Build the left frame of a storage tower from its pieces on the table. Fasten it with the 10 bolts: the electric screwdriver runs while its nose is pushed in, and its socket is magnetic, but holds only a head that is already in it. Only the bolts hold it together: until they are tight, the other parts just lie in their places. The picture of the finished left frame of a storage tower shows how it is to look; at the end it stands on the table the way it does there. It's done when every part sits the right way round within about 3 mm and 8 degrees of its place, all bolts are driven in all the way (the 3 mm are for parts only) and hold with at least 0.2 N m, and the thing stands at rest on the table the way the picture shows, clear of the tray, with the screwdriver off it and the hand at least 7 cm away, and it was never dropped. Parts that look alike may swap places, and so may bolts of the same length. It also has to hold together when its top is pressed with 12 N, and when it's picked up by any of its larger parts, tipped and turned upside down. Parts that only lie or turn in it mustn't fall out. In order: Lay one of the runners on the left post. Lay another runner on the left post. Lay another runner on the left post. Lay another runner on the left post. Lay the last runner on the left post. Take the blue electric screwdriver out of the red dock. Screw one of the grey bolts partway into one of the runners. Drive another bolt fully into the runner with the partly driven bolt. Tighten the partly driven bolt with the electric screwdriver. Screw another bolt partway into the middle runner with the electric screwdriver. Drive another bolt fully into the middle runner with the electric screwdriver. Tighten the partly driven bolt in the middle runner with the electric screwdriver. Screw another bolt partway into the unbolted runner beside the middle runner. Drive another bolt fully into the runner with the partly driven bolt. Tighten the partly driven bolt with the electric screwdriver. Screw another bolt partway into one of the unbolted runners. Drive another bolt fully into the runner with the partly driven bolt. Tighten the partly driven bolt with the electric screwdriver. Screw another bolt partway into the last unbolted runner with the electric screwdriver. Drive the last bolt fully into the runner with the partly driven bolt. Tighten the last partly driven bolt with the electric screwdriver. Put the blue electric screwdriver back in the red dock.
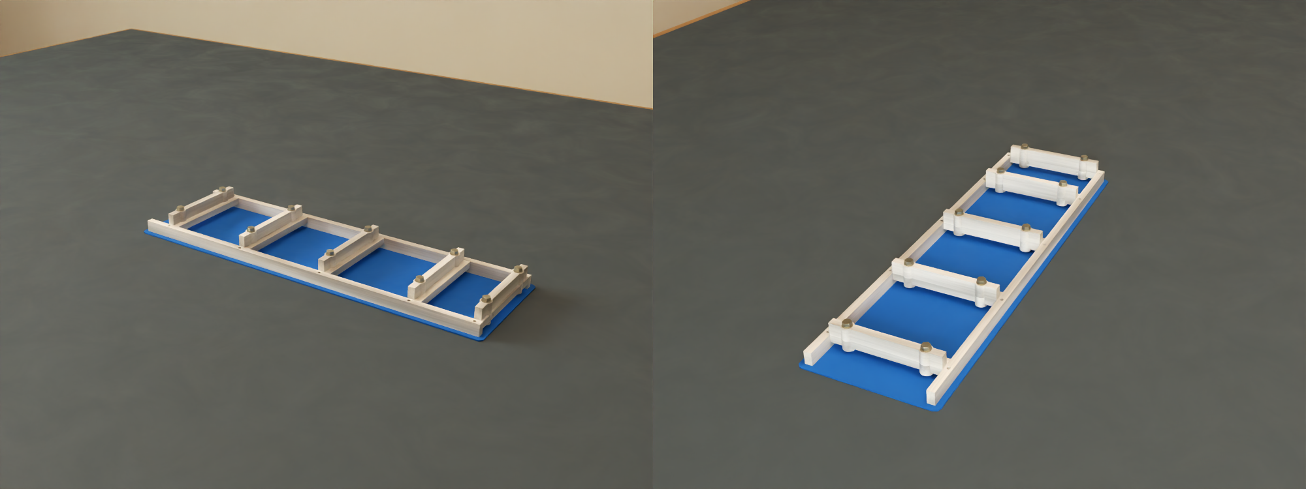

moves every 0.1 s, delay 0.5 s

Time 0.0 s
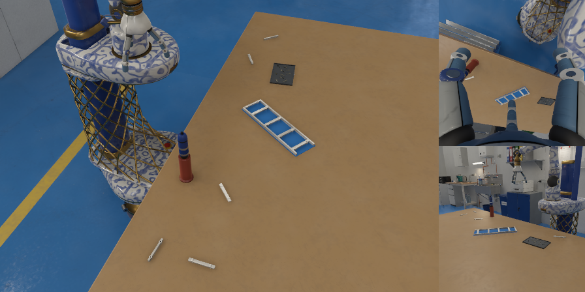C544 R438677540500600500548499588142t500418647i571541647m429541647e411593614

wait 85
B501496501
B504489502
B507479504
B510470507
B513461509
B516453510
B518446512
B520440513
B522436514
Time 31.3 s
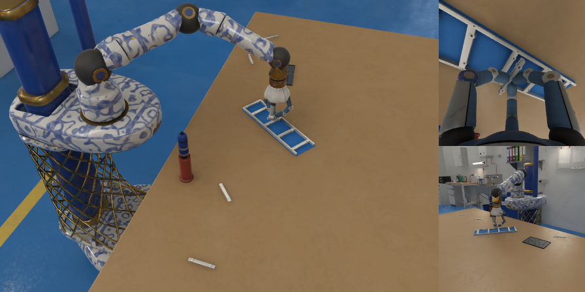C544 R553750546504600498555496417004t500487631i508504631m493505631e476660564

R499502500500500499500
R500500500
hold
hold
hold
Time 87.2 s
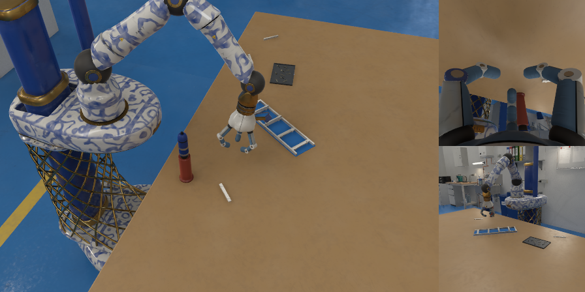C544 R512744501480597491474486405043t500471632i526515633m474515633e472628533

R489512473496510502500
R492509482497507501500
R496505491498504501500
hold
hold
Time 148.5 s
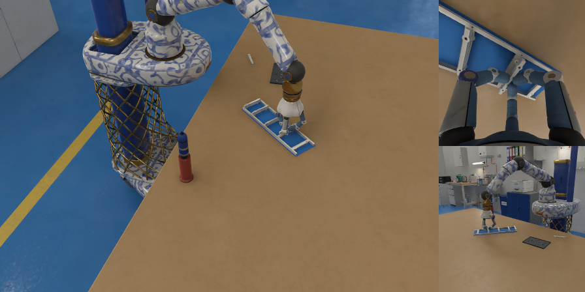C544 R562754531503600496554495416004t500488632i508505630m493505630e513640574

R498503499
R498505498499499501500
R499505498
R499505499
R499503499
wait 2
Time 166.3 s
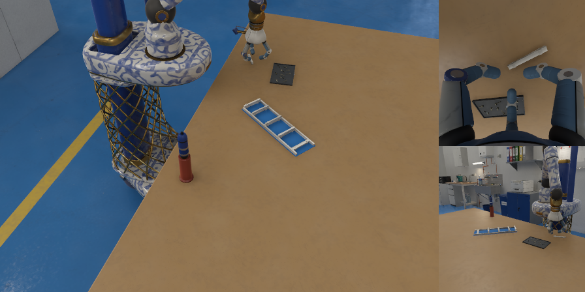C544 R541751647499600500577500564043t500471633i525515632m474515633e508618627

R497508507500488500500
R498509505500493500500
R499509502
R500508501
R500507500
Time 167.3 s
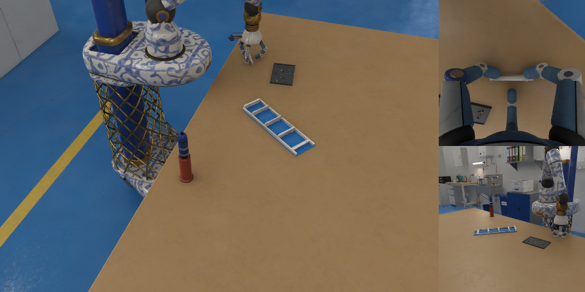C544 R537758655499600500537500593043t500471633i525515632m474515633e512623631

hold
R500500500
hold
R500501500
hold
R500501500
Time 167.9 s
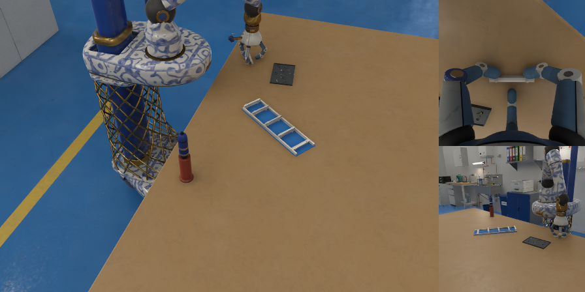C544 R537759655499600500537500593043t500471633i525515632m474515633e512624631

R500501500
hold
R499501500
R499502500
hold
R500500500
hold
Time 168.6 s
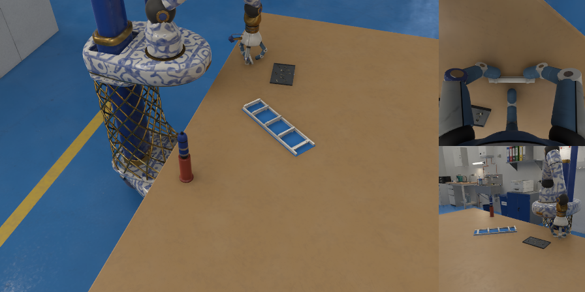C544 R538760655499600500537500593043t500471633i525515632m474515633e512624631

hold
hold
Rm501500501
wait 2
R499500499
hold
R500500500
hold
R502500500m499500500
R506501499
R509499500
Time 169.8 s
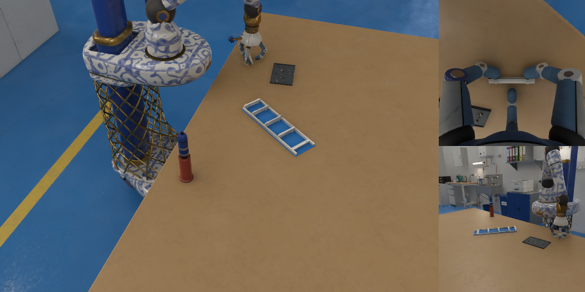C544 R537760655499600500537500593042t500470633i525515632m475515633e512624632

R510497501m499500501
R511495502
R510494502
R509493502
R506492501500500499500m500500499
R503492500500507499500
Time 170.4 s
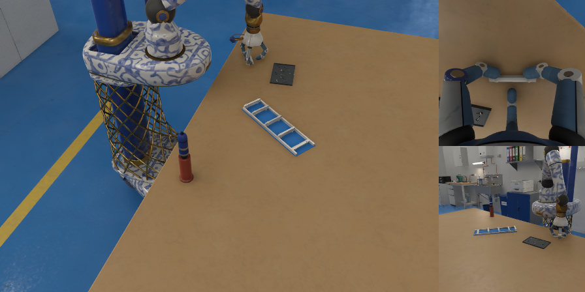C544 R539760655499600500537500593042t500470633i525515632m475515632e513625631

R500493499500518500500
R498494499500526500500
R497494500500529500500
R497494499500529500500
R497494499500529500500
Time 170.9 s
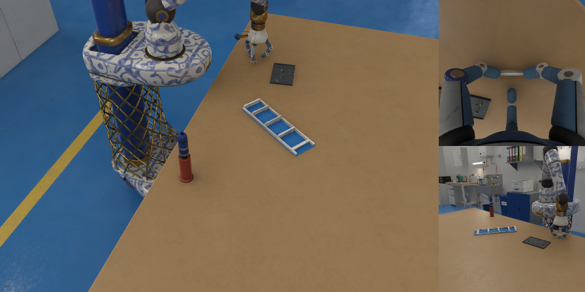C544 R544757656500600500537500593043t500470633i525515632m474515633e513625629

R497493499500529500500
R497493500500529500500
R498494500500529500500
R498495500500528500500
R498496500500521500500
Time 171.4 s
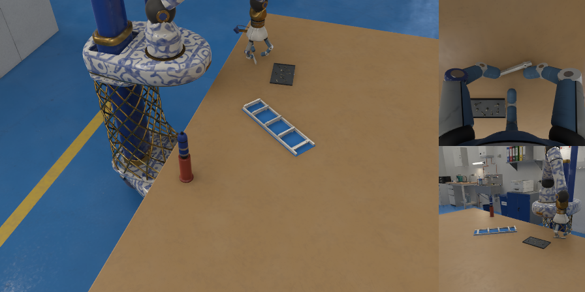C544 R543753656500600500572500569043t500470633i525515632m474515632e510621632

R499498500500510500500
R500499500
hold
hold
hold
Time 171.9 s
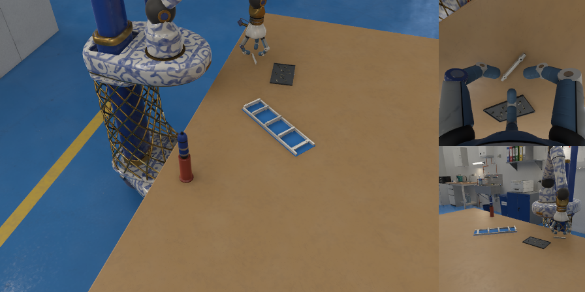C544 R542750656500600500597500523043t500470633i525515632m474515632e506618636

hold
hold
hold
hold
hold
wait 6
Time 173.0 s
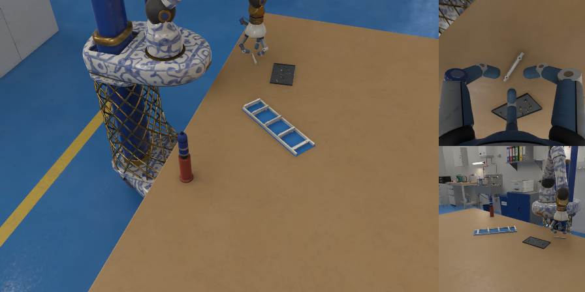C544 R542750656500600500599500515042t500471633i525515632m474515632e505618637

hold
Rt500502500i499500500m501500500
R500500500i499499500m501499500
R500501500t500506498i493496497m507496497
R501503500t500511495i486492492m514492492
R502505501t500515492i481489487m520489487
R503507500500499500500t500513494i484491490m516491490
R504508500t500494505i508505508m492505508
R504508500m488507510
R502509500m489507508
R501510500
R500510500
R500510500
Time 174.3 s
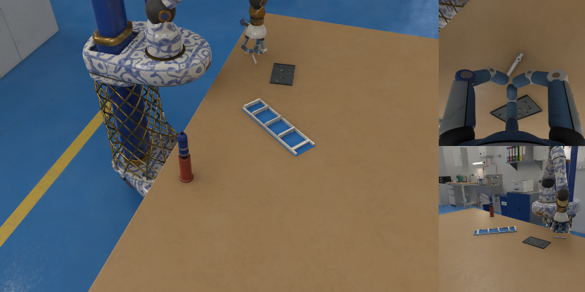C544 R542752656500600500599500515003t500487625i507504621m492504622e506619637

R500508500
R500506501
R499504500
R499502500
hold
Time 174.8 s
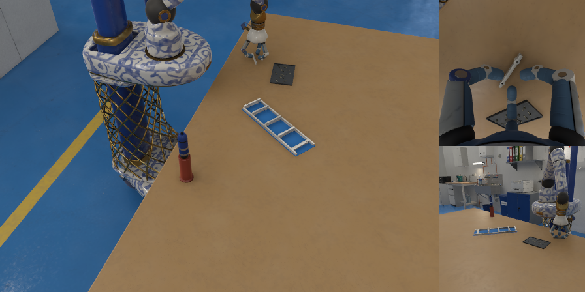C544 R544756656500600500599500515029t500477633i520512633m481511632e509623638

hold
hold
hold
hold
hold
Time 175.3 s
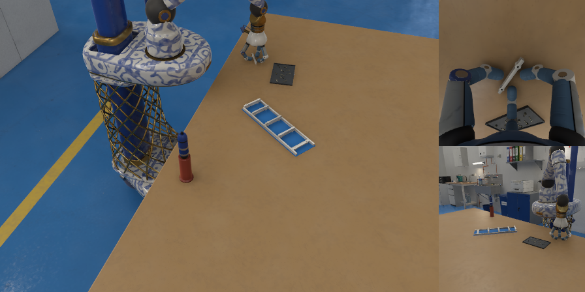C544 R543760656500600500599500515030t500477633i520512633m480512632e511625639

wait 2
Rt500503500i498499500m501499500
R499501500t500505500i496497500m504498500
R499502499t500505500i496497500
R499502499t500504500i496497500m504498500
Rt500503500i496498500m504497500
Rt500503500i496498500m504497500
Rt500503500i496498500m504497500
Rt500504500
Rt500499500i499499500m501500500
Rt500502499i496498498m504498498
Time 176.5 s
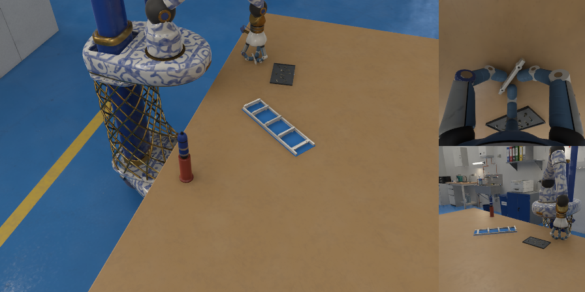C544 R543760656500600500599500515019t500483632i515509632m485509632e511625639

Rt500504498i494496496m506497496
Rt500505498i494496496m506496496
hold
Rt500504498i497497498m503497498
hold
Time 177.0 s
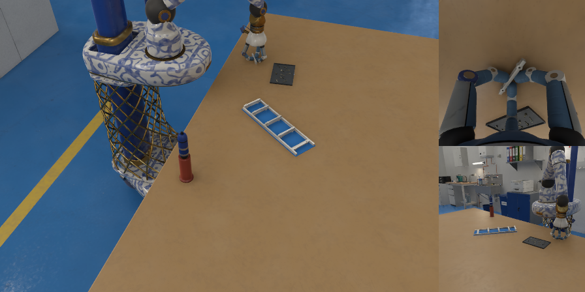C544 R543760656500600500599500515010t500486632i511506632m489506632e511625639

hold
Rt500505498m503496498
hold
Ri497496498
hold
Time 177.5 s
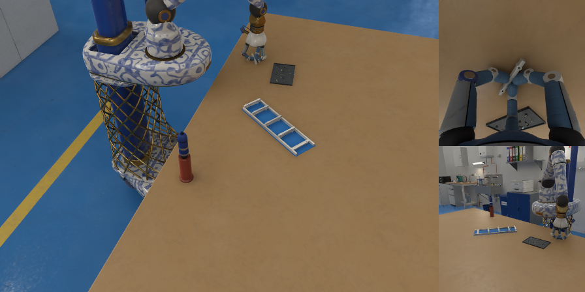C544 R543760656500600500599500515004t500487631i508505630m493505630e511626639

R501499500
R500498500
R500496500t500505497
R500494500
R500493499i497496497
R500492499
R500490500m502496498
R500489500
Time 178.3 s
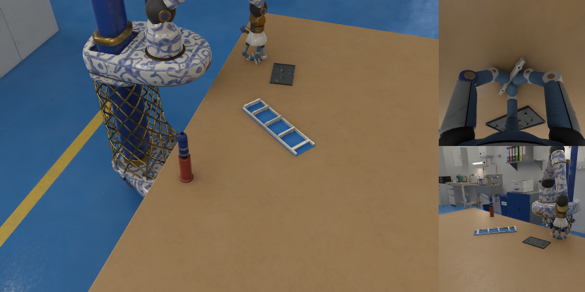C544 R543760656500600500599500515004t500488632i507505631m493505631e511625639

R499490500
R500493500m502495498
hold
R500500500
Ri496497497m504497497
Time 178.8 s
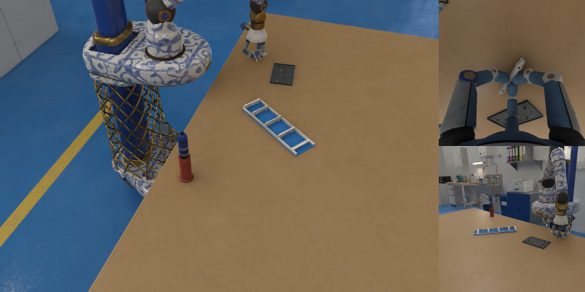C544 R543756656500600500599500515004t500488632i507505631m493505631e509623638

hold
hold
hold
hold
hold
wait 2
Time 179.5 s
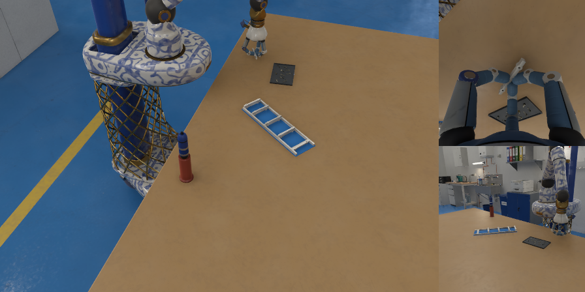C544 R543753656500600500599500515004t500488632i507505631m493505631e507621637

R500499499
R501496496500501500500
R502492491500502500500
R504486482500505500500
R507482473500507500500
R509482464499509500500
R510484458499511500500t500504498
R511490453499512500500
R512496450499511500500
R512499449499511500500
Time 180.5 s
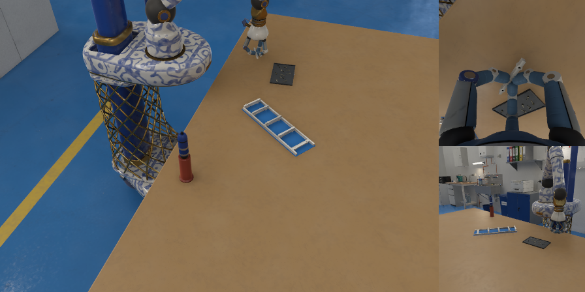C544 R544750652500600500599500512004t500488632i507505631m493505631e506618634

R512500449500512500500
R512501449500512499500
R512501450499511499500t500505497i495496496m505496496
R511501450499511499500
R511500449499512500500
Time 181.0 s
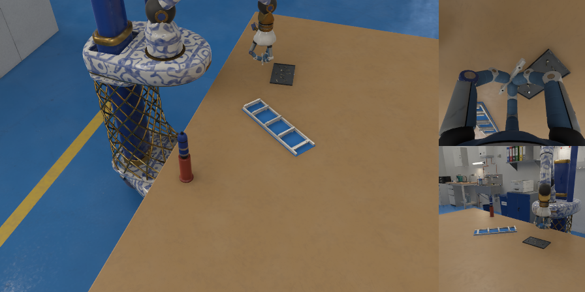C544 R549744628500600499600500492004t500488632i507505631m493505631e504614622

R512500448499512500500
R513500449499511499500
R512501449499511499500
R511501448499511499500
R511500448499511499500
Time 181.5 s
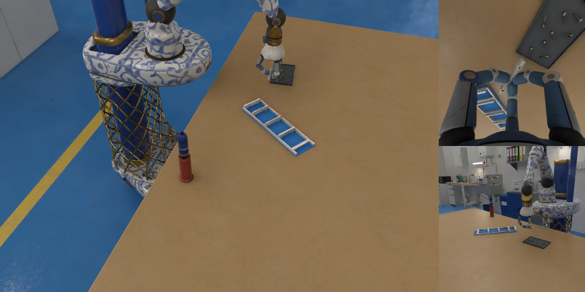C544 R555744601501600499596499471003t500488632i507505631m493505631e507616609

R511500449499512499500
R511500449499512499500
R511500449500511499500
R511500450500511499500
R511500450499512498500
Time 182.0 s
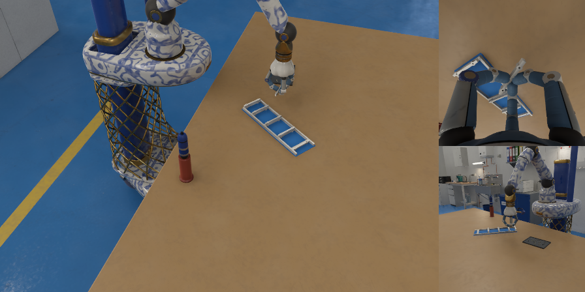C544 R560744574501600497588498452003t500488632i507505631m493505631e510621597

R512501450499512498500
R512501450499511499500
R512506451499511499500
R511510454499511499500
R509515460499510499500
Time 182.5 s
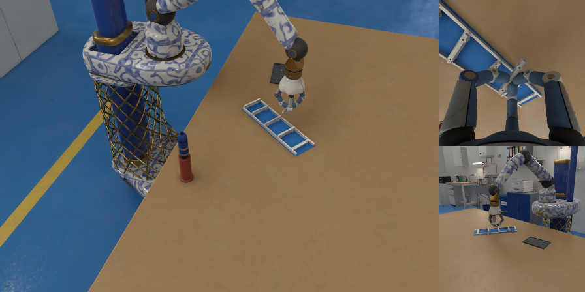C544 R566745548501600497576498435003t500488632i507505631m493505631e512630584

R508517468499508498500i496496497m504496497
R505516479499505498500
R503513489499503499500
R501509495
R500505498
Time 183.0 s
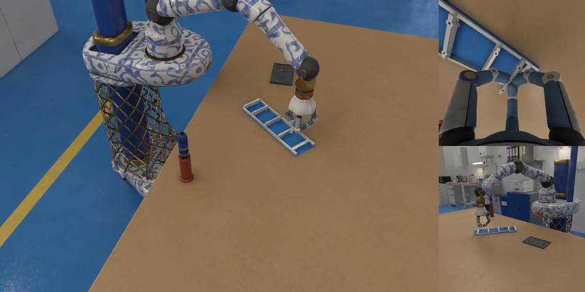C544 R571747522501600496561496421003t500488632i507505631m494505631e515645572

hold
R500500500
hold
hold
hold
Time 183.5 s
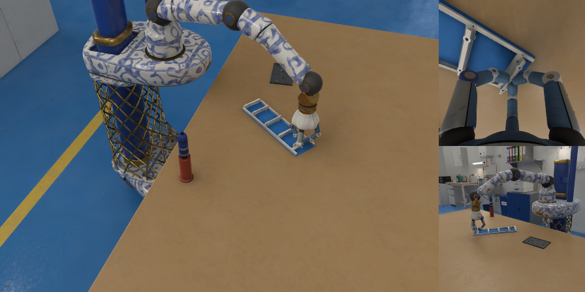C544 R573754514502600495555495417003t500488632i507505631m494505631e516659566

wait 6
R500501500
R500502500
R499504499
R499505499499501500500
R499504499
R500503499
hold
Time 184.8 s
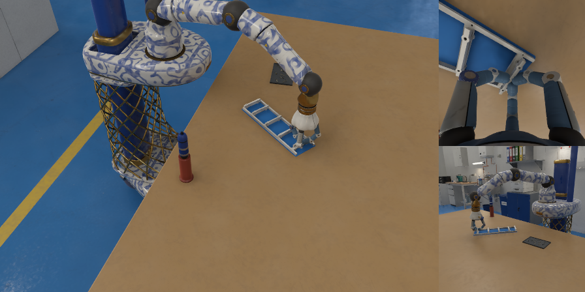C544 R573755514502600495555495417003t500488632i507505631m494505631e516659566

hold
hold
hold
hold
hold
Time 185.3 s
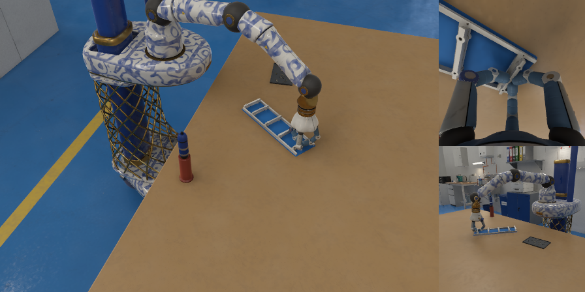C544 R572757514502600494554494416003t500488632i506505631m494505631e516660566

hold
R500501501
hold
R500501500
R500500500
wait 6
Ri497497497m503497497
Rt500500499i502500499m498500499
Rt500495500i508503501m492503501
Rt500493501i510504502m490504502
Rt500494501i509504502m491504502
Ri504502501m496502501
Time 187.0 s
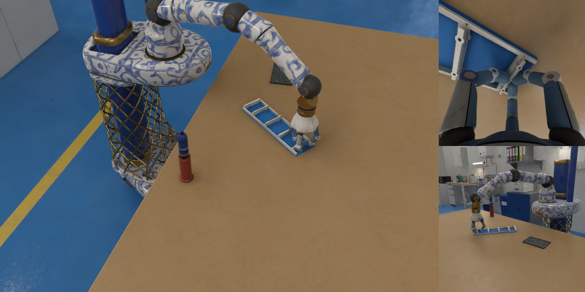C544 R573757514502600494554494416003t500488632i506505631m494505631e516660566

Rt500497501
Rt500499500
Rt500501500
R499499500
R499497500
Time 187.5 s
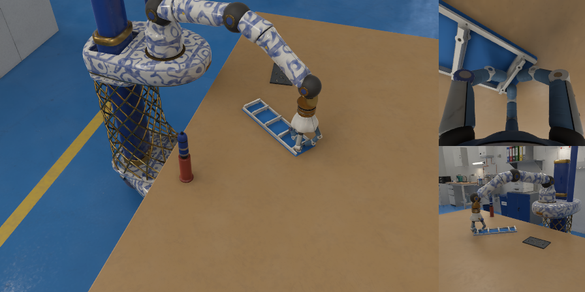C544 R573757514502600494554494416021t500482632i516509632m484509632e516660566

R500495500
R500493500
R500491500
R499490500
R499490501
R500493500
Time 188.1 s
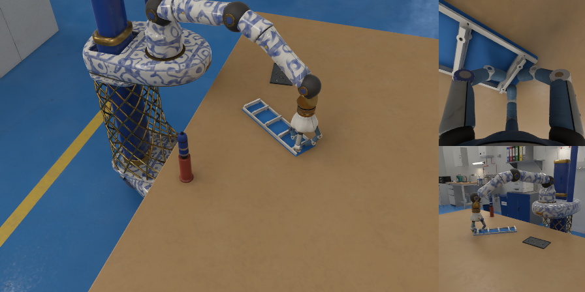C544 R572757514502600494554494416022t500481632i517509632m483509632e516660566

R500496500
hold
R500499500
hold
hold
